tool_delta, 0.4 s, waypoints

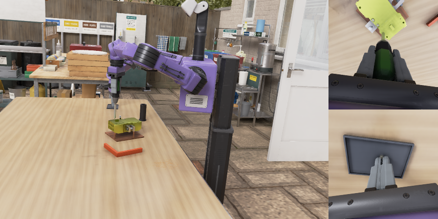R -318 544 2112, 4 100 2, -41 0 91, 2. L -223 321 1544, 0 100 1, -33 0 -95, 32. Base. Camera 1320, 2 25 97, 100 -7 0

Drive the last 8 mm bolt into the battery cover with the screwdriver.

R501500500500500500502 L499501504499500500494
